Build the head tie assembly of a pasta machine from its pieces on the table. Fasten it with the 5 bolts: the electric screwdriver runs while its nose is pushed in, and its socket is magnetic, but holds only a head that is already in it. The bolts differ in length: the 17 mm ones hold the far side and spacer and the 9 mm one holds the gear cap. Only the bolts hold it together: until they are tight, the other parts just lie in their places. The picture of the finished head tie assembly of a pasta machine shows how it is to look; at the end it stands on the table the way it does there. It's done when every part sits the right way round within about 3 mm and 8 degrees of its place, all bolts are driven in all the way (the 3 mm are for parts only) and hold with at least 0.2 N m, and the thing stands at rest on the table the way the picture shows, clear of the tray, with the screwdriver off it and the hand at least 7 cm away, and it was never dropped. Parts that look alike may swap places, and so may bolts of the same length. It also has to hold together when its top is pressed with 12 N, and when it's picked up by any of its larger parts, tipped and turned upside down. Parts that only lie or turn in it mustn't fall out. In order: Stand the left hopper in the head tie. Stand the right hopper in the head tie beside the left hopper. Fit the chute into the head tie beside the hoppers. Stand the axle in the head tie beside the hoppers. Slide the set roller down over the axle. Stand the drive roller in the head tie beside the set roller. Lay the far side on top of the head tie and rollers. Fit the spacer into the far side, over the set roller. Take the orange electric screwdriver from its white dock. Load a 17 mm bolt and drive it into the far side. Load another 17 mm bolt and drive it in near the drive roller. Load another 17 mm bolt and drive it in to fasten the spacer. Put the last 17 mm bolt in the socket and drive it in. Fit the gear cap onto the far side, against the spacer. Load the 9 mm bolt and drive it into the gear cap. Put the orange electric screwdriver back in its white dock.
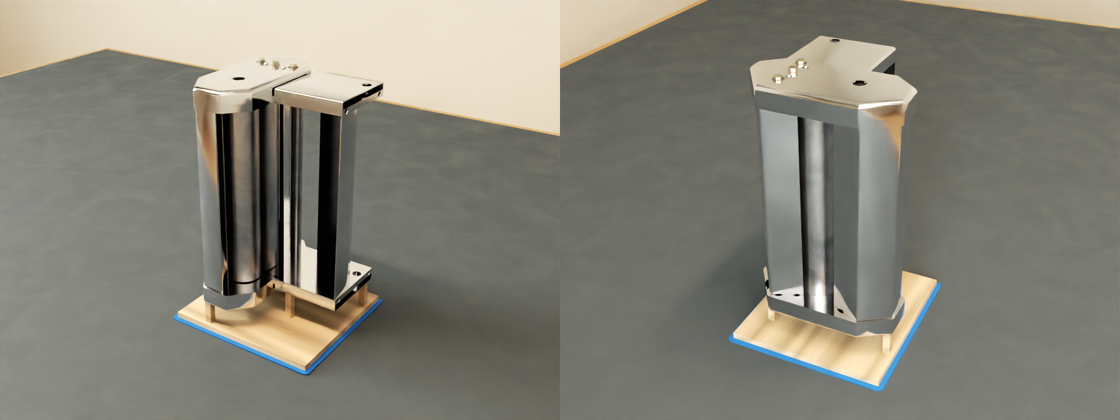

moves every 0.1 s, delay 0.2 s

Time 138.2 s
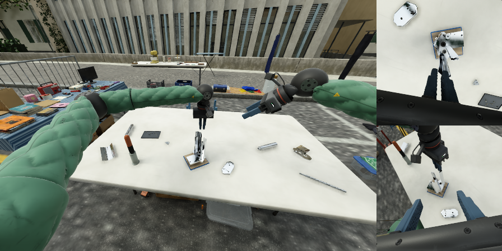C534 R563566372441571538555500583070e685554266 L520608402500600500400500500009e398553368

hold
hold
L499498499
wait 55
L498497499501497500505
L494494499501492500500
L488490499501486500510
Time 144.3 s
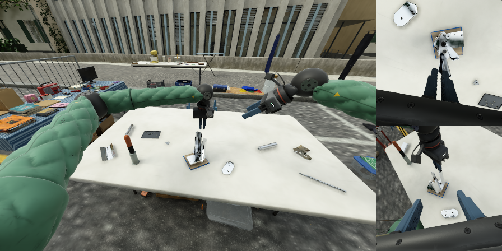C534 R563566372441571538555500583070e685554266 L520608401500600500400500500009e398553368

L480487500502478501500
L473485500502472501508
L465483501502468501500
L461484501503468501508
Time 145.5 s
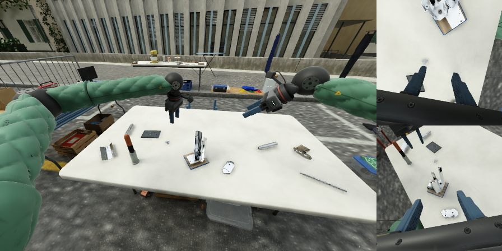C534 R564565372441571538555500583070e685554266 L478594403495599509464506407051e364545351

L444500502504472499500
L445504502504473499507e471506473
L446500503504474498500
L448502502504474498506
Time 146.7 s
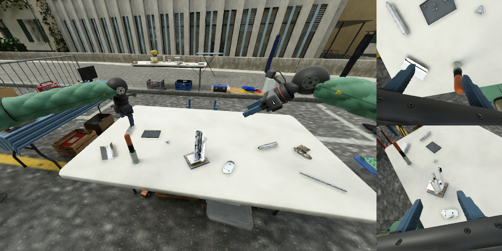C534 R564564372442571539555500583070e686553266 L408599408488598517577520440092e324550310

L452518502506471496500
L453520502507470496500
L456522502507469495500e493503484
L458525501507469495500
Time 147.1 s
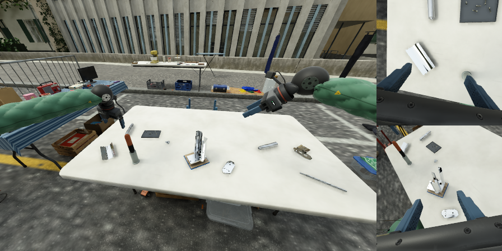C534 R564565372442572538555500583070e686553267 L386607410486597520597518481106e317554298

L462530501508469495500
L471531501507473495500
L482525501506479496500
L490518500504484497500
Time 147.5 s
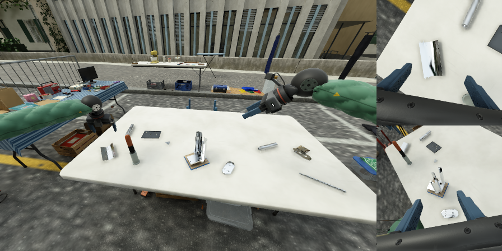C534 R564566372442572538555500583070e686554267 L367621412484596523595509529106e313557289

L495512500503489498500
L498507500502494499500
L499502499501497500500
hold
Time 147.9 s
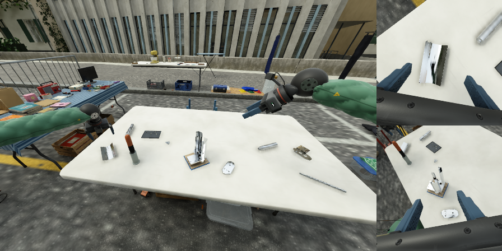C534 R564566372442572538555500583070e686554267 L361630413483595525585501553106e313559287

hold
hold
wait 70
L502505496498500498500
L502517492494500495500
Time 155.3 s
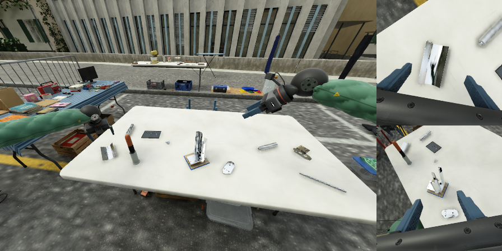C534 R564566372442572538555500583070e686554267 L360631413482595526583501556106e313559287

L502527489491501492500
L502533487490501490500
L501534487490500491500
L501533489491500492500
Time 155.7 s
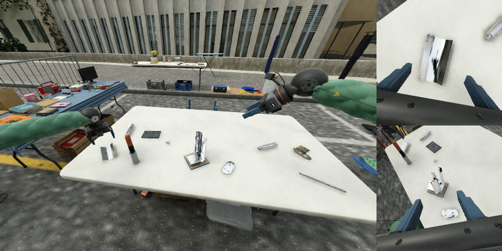C534 R564566372442572538555500583070e686554267 L361639410489598518584499555106e313560288

L501528492494500494500e506505513
Re498504505 L501524494496500496500
L501519496498500498500e505505512
L501516498
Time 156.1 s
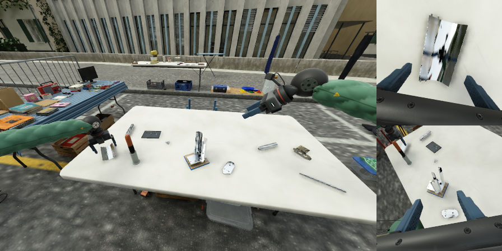C534 R564567372442572538555500583070e686554266 L361655406501600504583497555106e314564290

L502508500
L502510497
L501505499
L501502499
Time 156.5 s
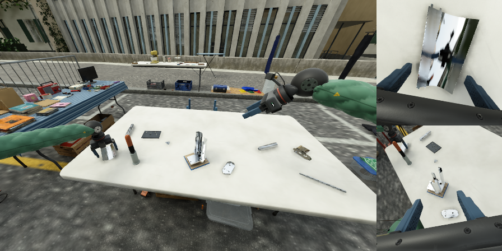C534 R564566372442572538555500583070e686554266 L361662405503600502583496555106e315564292

L501501499
hold
hold
hold
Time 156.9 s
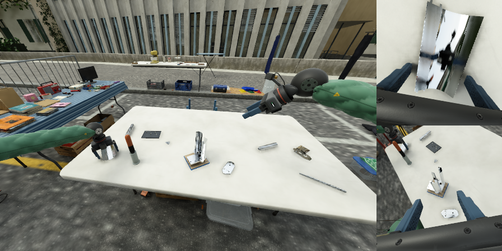C534 R564566372442572538555500583070e686554267 L362664405503600503583496555106e315565293

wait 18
L500498499500500500460
L500498499500500500460
L501498499500500500460
L501498499500500500460
L501498499500500500490
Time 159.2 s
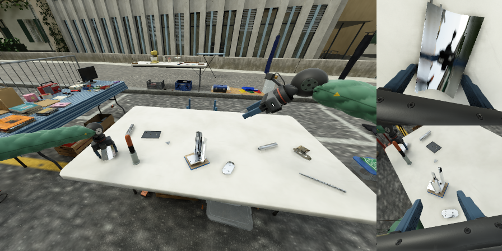C534 R564566372442572538555500583070e686554267 L361665405503600502583496555082e315565293

L501498499500500500490
L501498499500500500490
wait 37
R501499499500500500496 L500497499
R496497505503496497500 L500487499
R489494512506491494493 L500474499
R482492521510486491500 L500467499
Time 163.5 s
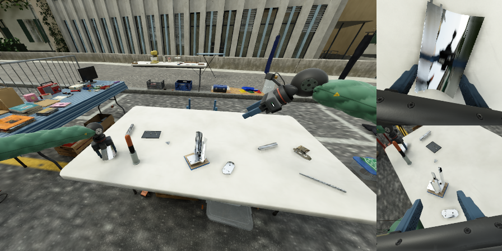C534 R564566372442572538555500583066e686554267 L362665405503600502583496555080e315565293

R477490528513482488492 L501465499500501500500
R475489530514479486500 L503465499500504499500
R474487531515477485493 L505464499499506498500
R474485531515477485500 L509463500498509498500
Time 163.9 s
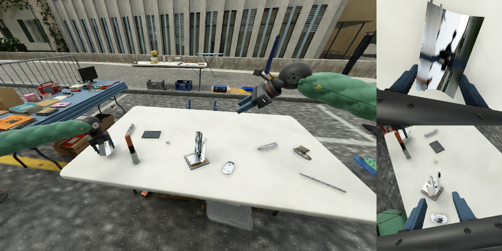C534 R557563382444574537536482592051e680553281 L361652405503600502584496555080e314563290

R474483530514477486492 L512463502498511497500
R474484530514476487500 L517460504498515495500e506494515
R474486531514476487493 L522457506498520493500
R474488531513476486500 L529458506498522492500
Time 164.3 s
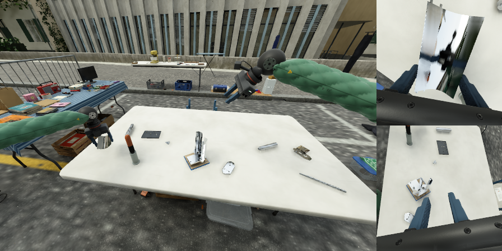C534 R545557396449579534495458591036e668549301 L365637405507600499590494544080e314560289

R474489530513476487495 L533461505499522492500
R473486529513475488500 L537462506500522491500
R472484528512474487500 L542462506500523491500e515495531
R475486526511477488500 L542466508500522491500
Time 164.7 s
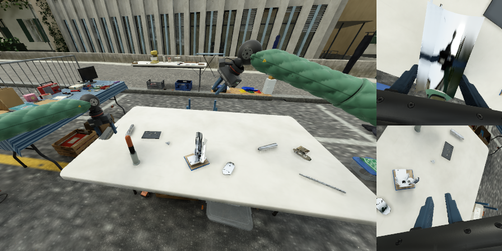C534 R534554410453583531454447572024e653545317 L377621408517598493598484513080e317559295

R479488523510479490500 L544470509501522490500
R485493518508484493500 L546475508501521489500
R490493512505490495500 L549475509502520489500e522499535
R495495506503494497500e482499510 L552477510503520489500
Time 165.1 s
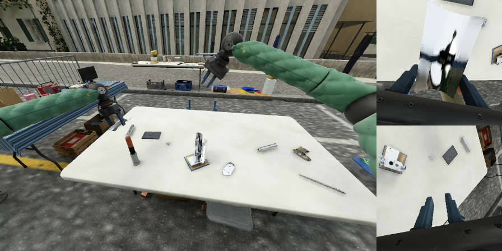C534 R522549423458586528423450540024e638540329 L396608411527595485593470479080e323558306

L550481511503519489500e526502537
L550484511504519489500
R501495499 L551480512505519488500
R501499498 L551486510504519488500
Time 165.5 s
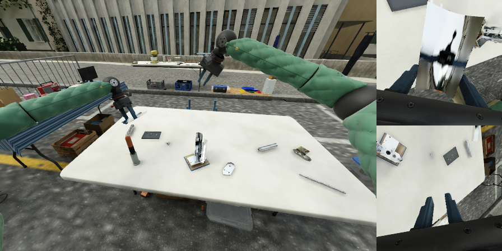C534 R519548427459587527417452529024e633538332 L417599415537590478576457452080e331558319

L551485511505518487500e533506536
L551485512506518487500
L551485512507518486500
L552488512507518485500
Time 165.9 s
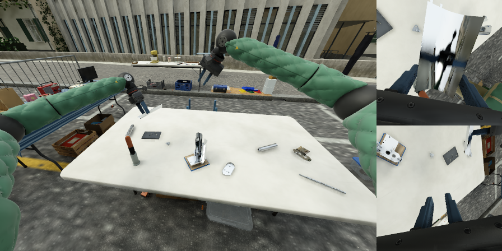C534 R519548427459587528417452529024e632538332 L439593420546584472550449430080e343560332

L552490512507518485500e540512533
L551489512508518484500
L549487513509518483500
L549487514511518482500
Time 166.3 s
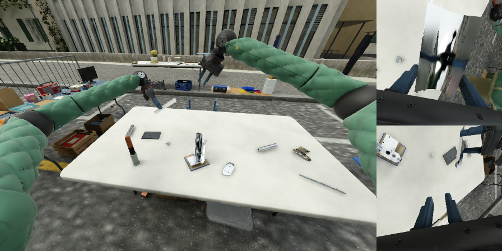C534 R519547427459587528417452529024e632537332 L461587426554576465516450415080e357562344

L550491513512519480500
L549491511513519478500
L546491509514518478500e546518522
L536491506512515480500
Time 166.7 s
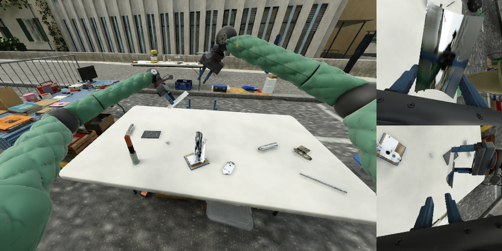C534 R518546426459587528417452529024e632537332 L482582432563566459478465409080e373567355

L526491504510512483500
L515492502508508487500
L508495500506505492500
L505496499503503496500
